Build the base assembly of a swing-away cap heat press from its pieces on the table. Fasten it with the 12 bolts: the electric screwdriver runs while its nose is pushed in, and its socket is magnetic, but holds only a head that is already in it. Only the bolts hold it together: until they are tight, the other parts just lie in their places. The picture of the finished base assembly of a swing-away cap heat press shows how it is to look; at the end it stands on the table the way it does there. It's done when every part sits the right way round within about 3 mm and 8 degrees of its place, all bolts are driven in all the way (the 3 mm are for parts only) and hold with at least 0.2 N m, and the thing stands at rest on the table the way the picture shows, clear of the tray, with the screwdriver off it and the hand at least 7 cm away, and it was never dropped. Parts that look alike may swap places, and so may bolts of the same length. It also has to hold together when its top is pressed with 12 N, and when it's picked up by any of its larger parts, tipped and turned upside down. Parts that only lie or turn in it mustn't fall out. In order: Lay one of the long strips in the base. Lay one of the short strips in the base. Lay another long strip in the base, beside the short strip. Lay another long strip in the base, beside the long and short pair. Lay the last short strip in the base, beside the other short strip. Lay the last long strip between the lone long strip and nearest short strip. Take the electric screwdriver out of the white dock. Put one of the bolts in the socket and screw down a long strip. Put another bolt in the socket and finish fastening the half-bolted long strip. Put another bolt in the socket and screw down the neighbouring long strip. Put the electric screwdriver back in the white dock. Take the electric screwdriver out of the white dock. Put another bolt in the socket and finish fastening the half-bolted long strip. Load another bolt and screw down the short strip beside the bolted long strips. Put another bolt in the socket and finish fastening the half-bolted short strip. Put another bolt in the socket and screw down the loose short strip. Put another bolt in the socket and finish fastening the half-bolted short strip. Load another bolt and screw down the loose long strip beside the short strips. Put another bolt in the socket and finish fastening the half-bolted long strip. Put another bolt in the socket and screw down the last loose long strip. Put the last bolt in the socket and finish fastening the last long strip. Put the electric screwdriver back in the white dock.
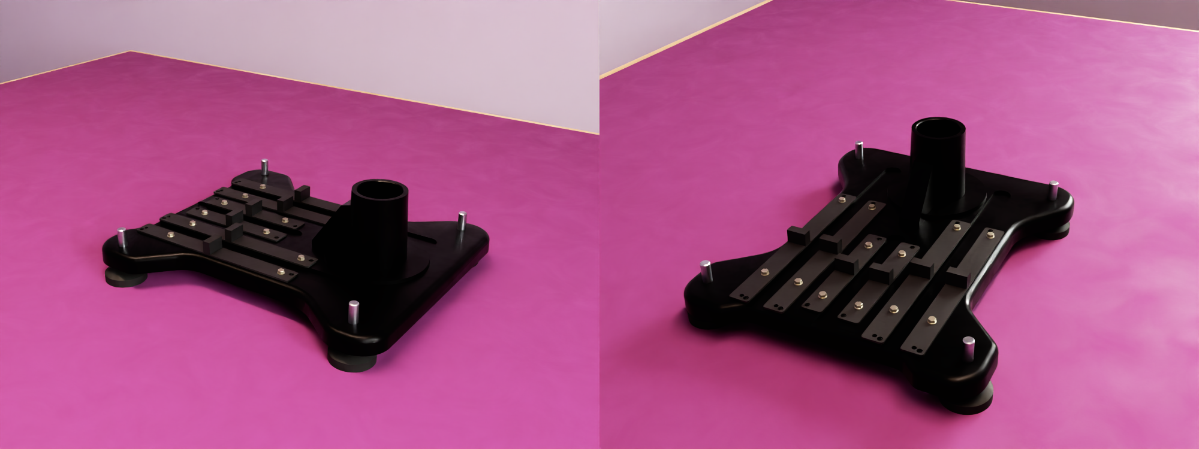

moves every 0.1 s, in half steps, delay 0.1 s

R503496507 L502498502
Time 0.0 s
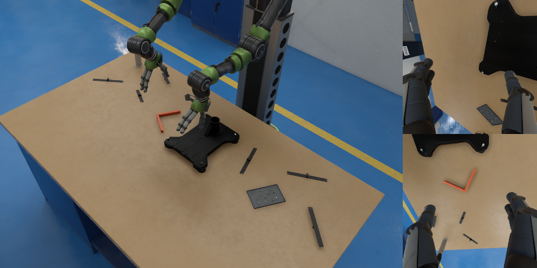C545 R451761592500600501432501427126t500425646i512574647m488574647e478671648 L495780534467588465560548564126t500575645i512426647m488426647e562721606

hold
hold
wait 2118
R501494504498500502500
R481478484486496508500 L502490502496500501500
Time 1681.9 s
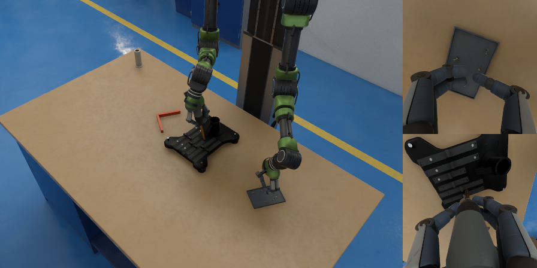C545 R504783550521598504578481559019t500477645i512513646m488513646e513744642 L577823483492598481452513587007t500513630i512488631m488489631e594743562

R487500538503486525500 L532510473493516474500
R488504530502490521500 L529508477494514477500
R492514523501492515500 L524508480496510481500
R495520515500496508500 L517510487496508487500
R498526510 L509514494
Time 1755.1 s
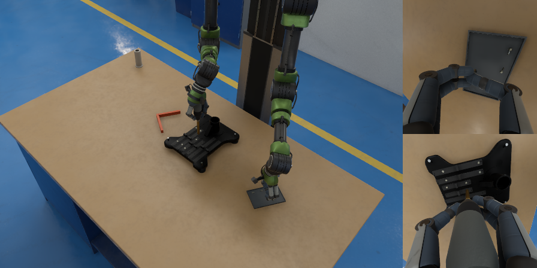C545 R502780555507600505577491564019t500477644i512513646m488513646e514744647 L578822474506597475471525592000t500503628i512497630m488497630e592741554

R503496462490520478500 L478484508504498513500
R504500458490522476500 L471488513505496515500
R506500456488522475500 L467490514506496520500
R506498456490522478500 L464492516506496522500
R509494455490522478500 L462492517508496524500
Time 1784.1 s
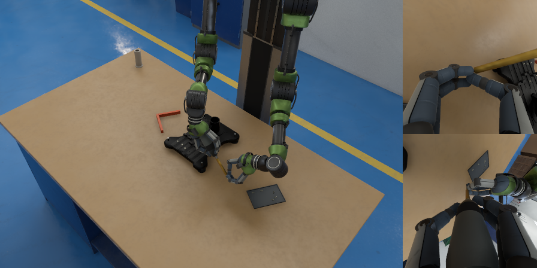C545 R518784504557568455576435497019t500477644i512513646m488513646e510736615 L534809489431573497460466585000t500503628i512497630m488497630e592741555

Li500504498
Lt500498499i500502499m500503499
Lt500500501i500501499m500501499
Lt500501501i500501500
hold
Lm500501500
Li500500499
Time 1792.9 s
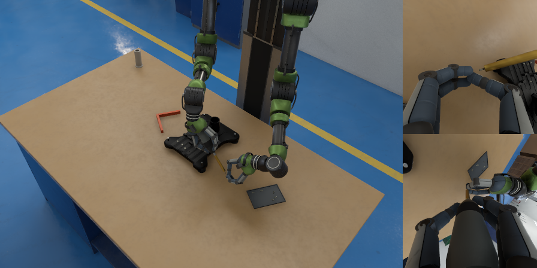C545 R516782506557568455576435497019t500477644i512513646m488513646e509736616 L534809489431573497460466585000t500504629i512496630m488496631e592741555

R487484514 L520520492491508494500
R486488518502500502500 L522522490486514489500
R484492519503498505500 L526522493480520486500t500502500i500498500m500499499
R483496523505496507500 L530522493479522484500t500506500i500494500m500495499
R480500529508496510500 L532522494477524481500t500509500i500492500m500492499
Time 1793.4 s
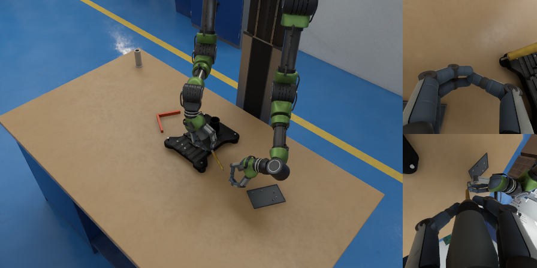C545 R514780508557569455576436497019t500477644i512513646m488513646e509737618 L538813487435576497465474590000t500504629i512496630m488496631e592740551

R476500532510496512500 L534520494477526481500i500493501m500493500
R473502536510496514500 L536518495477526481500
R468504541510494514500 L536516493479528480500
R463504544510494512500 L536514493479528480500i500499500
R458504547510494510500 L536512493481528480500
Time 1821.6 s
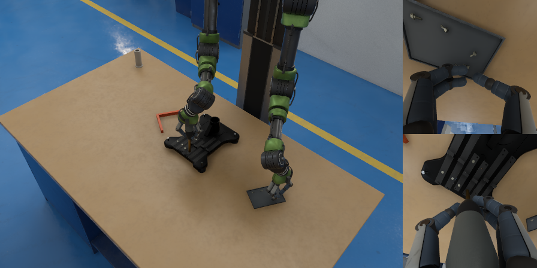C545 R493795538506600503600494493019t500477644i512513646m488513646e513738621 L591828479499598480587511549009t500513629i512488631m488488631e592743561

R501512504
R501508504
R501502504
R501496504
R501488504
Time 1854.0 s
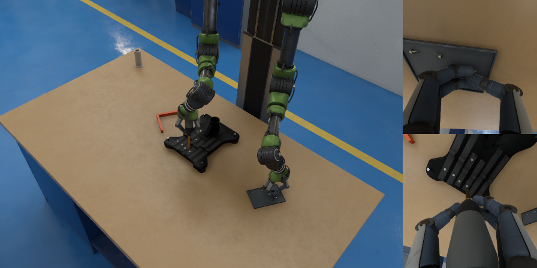C545 R492787535506600503600494493019t500477644i512513646m488513647e512738619 L588832484494598480596511526000t500503626i512497629m488498628e593744569

L500492502
L500490502t500492495m500506497
L500486502i500507496
L500484502
L502482502t500493496i500506497m500505497
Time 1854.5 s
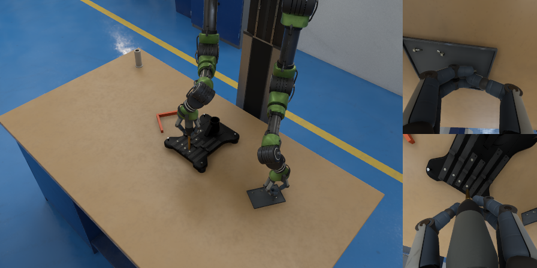C545 R492787536506600503600494493019t500477644i512513646m488513647e512738619 L588830483494598480596511526000t500503627i512497629m488498629e593744569

L501482504t500494496
hold
L500492502t500495497i500505498m500504498
hold
hold
Lt500496498i500503498m500503498
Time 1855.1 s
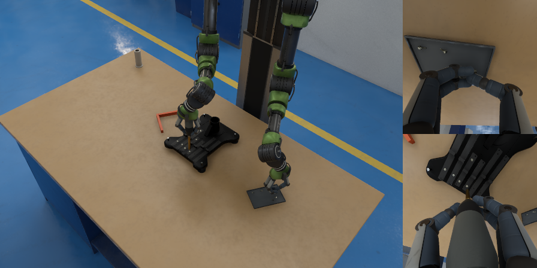C545 R492787536506600503600494493019t500477644i512513646m488513647e512738619 L588827484494598480596511526000t500503628i512498630m488498630e593744571

hold
Lt500497498
hold
Lm500503498
Lt500496498
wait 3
Lt500497498
Li500502498
hold
Li500503498
Lt500496498
hold
hold
Lt500497498
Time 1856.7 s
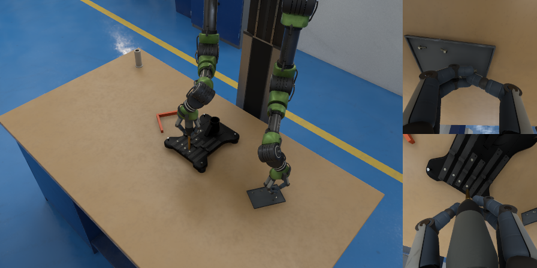C545 R492787536506600503600494493019t500477644i512513646m488513647e512738619 L588827484494598480596511526000t500503628i512497630m488497630e593744570

Li500503498
hold
hold
hold
hold
hold
hold
hold
hold
hold
hold
hold
hold
hold
hold
hold
hold
hold
hold
hold
hold
hold
hold
Rm500478489
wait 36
R500492502 L500492502
R500482502 L500476502
R500470502 L497462506501504496500
R498464502499498496500 L494458511501508492500
R496464501500496492500 L488462518500514488500
R494470501498494487500 L483468525501520484500
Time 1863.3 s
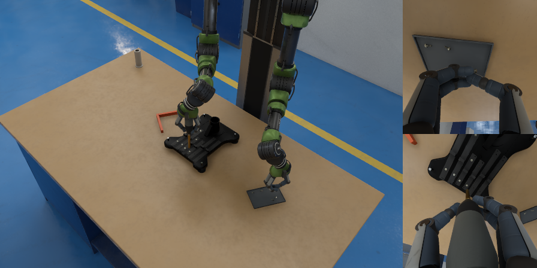C545 R492783535507600502600493494019t500477644i512513646m488513647e512737619 L587822484496598480597509524000t500503628i512497630m488497630e593744572

R492478500497492485500 L480474529502526480500
R490486500496490481500 L478478530503528476500
R488490498494488478500 L478480532501530474500
R486492497494486478500 L478482532501530474500
R487492495492486478500 L478480530499532473500
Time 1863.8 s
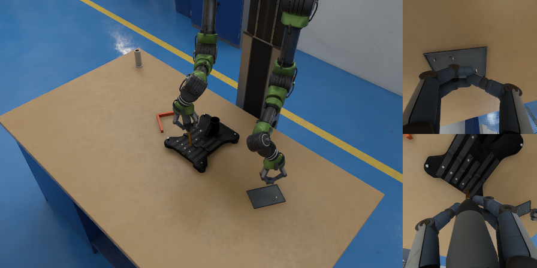C545 R491779535519598501598481500019t500477644i512513646m488513647e510737618 L583817490508598481600493506000t500503628i512497630m488497630e594745577

R489490496490484478500 L478480530499532473500
R489490494488484477500 L478478530499532473500
R489488492488484479500 L478478530497532473500
R492486490487484481500 L478476530497532473500
R494484489487484481500 L478476530497530473500
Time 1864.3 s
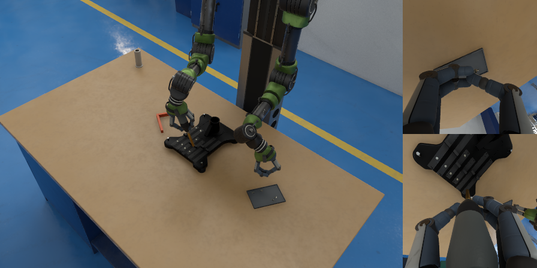C545 R489778533536593498593465514019t500477644i512513646m488513647e506737619 L579812496523595477595473482000t500503628i512497630m488497630e597745582

R501482486487484483500 L476476528497530473500
R510482480488482486500 L476478530497530473500
R521480475492480490500 L474478530499530473500
R532478470495480495500 L476478530499530473500
R541478467496480499500 L476478530499530473500
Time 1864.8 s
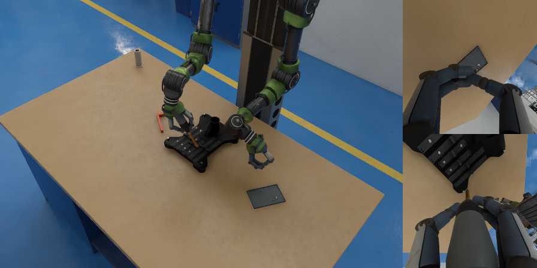C545 R490775529547588496585456529019t500477644i512513646m488513647e503736617 L573807502536588468580454462000t500503628i512497630m488497630e601744584

R549480465500478502500 L476480530499530473500
R555482466502478502500 L476482528499530471500
R555482468502480502500 L477482526499528471500
R551482469500480502500 L477482524499528473500
R544482472498480500500 L477484524499528473500
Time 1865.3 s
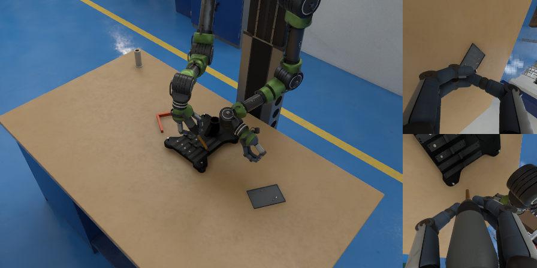C545 R500771521547588503579456543019t500477644i512513646m488513647e505732609 L568803508545579458557438446000t500503628i512497630m488497630e603744584

R540482471497480495500 L479484525499528473500
R533484474495482493500 L482486521499528471500
R530482473493480493500 L484486519499530471500
R528480473493480493500 L485486515499530471500
R528478469493480493500 L485486515499530471500
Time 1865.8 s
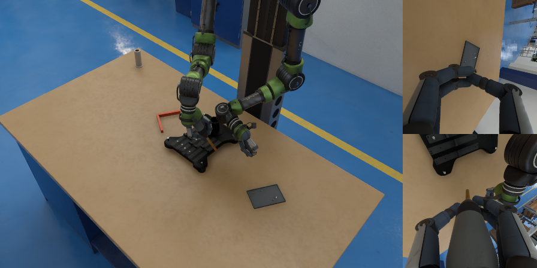C545 R509768514549587509570455555019t500477644i512513646m488513647e507729603 L564799512551568447530428437000t500503628i512497630m488497630e605744583

R531476467493478493500 L483486513499528471500
R535476466495478493500 L483486513501528472500
R537474466495478493500 L482486511501530472500
R539474467495478495500 L480486510501530472500
R541474467495478495500 L477488512502530470500
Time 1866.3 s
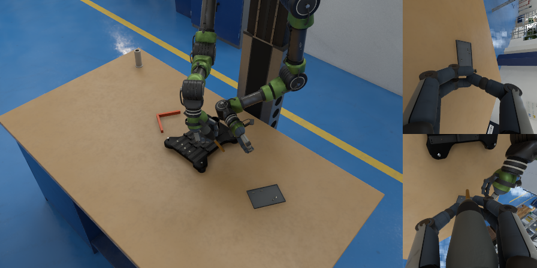C545 R516764506552584514557454568019t500477644i512513646m488513647e508723595 L560796514551557435499425434000t500503628i512497630m488497630e608744582

R542476471496478497500 L477488514504528470500
R541480475496480497500 L475488514504528470500
R538486481496482497500 L473490513506528471500
R533496486496488497500 L470492510506528471500
R530504493498492500500 L468494508504526470500
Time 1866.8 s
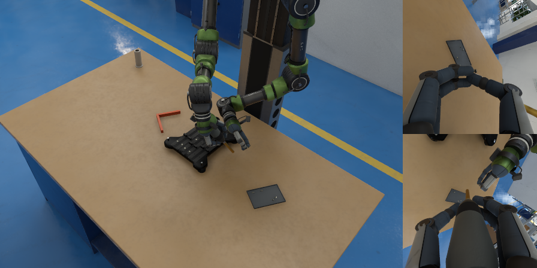C545 R525760500552583520544454577019t500477644i512513646m488513647e510717588 L555794516548547426467431435000t500503628i512497630m488497630e611743581

R524512501498496500500i500484493 L469494502500526469500
R518516503 L473496493498524469500
R513516507 L477500481494524468500
R511512506 L483504470490524468500
L491510460486522469500
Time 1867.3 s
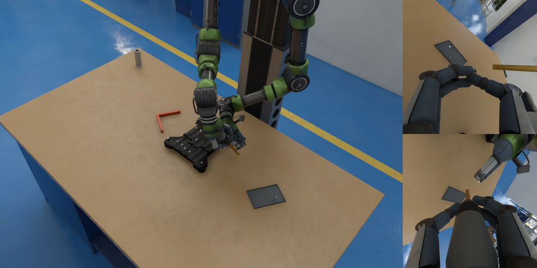C545 R530763499551583522540454579019t500477644i512513646m488513647e512716587 L548793515543536417440442444000t500503628i512497630m488497630e611743581

L498516455483520470500
L504520458484518475500
L506520467488514479500
L506512481
hold
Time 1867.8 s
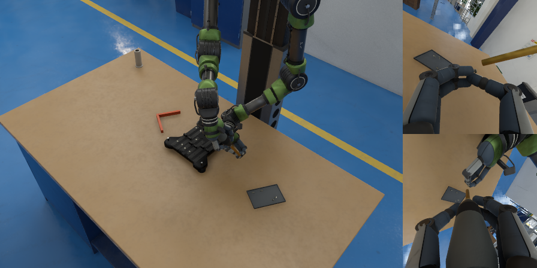C545 R531764499551583522541454579019t500477644i512513646m488513647e513716587 L547796505536518408422452460000t500503628i512497630m488497630e608744583

L502500502500502500500
hold
hold
L500498502
hold
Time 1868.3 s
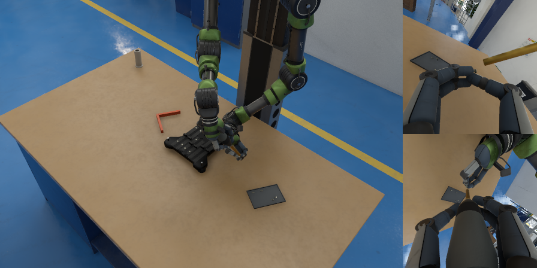C545 R531764499551583522541454579019t500477644i512513646m488513647e513716587 L548797504535517408420453462000t500503628i512497630m488497630e608744583

hold
hold
hold
hold
hold
hold
hold
hold
hold
hold
hold
hold
hold
hold
hold
hold
hold
hold
hold
hold
hold
hold
hold
hold
hold
hold
hold
hold
hold
hold
hold
hold
hold
hold
hold
hold
hold
hold
hold
hold
hold
hold
hold
hold
hold
hold
hold
hold
Ri500483492
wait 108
R499498504
R499504504
R497508506
R497508507
R496508509
R498506510
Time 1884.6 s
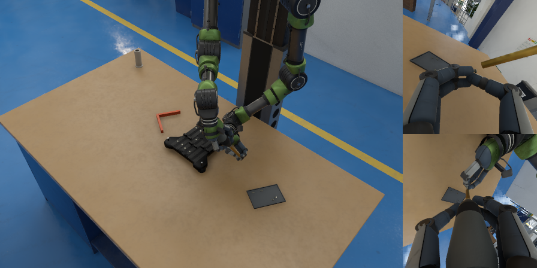C545 R531765499551583522541454579019t500477644i512513646m488513647e513717588 L548797504535517408420453462000t500503628i512497630m488497630e608744583

R498506510
R501504506
hold
hold
hold
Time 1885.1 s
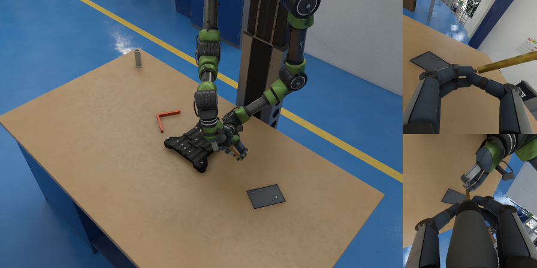C545 R531767500551583522541454579019t500477644i512513646m488513647e513718589 L548797504535517408420453462000t500503628i512497630m488497630e608744583

hold
hold
R499496504
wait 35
R502498502
hold
R502500502
R502500502498496500500
R502498502496492499500
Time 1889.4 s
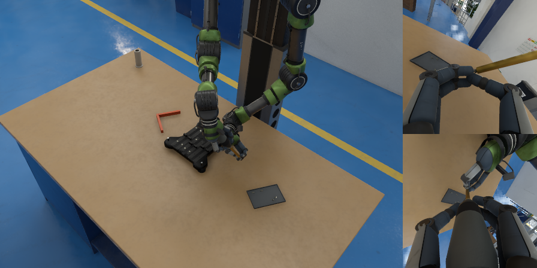C545 R531768500551583522541454579019t500477644i512513646m488513647e513718589 L548797504535517408420453462000t500503628i512497630m488497630e608744583

R501498504492488499500t500523491
R501498506490488498500
R499498506494492499500
R499498506500500500500 L499496504
R499500504506508501500
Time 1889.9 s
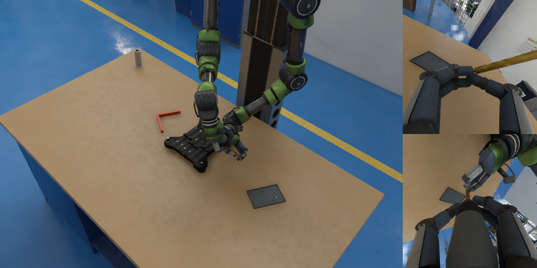C545 R531768500551583521534458584019t500477644i512513646m488513647e512719590 L548797504535517408420453462000t500503628i512497630m488497630e608744583

R500500502507512503500
R502498500509514504500
R504498501509516504500
R504498503507514503500
R501498504
